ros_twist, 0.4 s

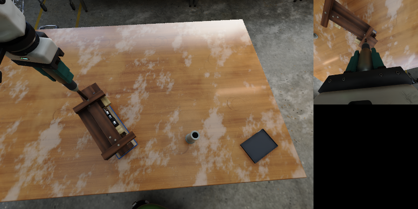R 618 549 353, 1 0 -100, -20 98 0, 35. Base. Head 20 68. Camera 496 215 707, 35 13 -93, 34 -94 0

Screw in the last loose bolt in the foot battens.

twist: {linear: {x: -0.001, y: 0.001, z: -0.007}, angular: {x: 0.00, y: 0.00, z: 0.00}}
gripper: {position: 0.001}
cmd_vel: {linear: {x: 0.000, y: 0.000}, angular: {z: 0.000}}
head: {pan: 0.00, tilt: 0.00}
